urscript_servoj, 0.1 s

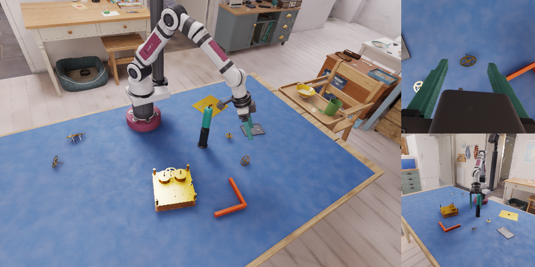R joints -30 28 96 4 37 -38, 437 286 194, 31 32 -89, 74 -67 2, 60. Camera 864 -286 812, -57 43 -70, 51 85 11
servoj([-0.5204, 0.4893, 1.6668, 0.0761, 0.6409, -0.6654])
rq_move(64)

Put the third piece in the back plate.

servoj([-0.4488, 0.4853, 1.7432, 0.4193, 0.5668, -1.0087])
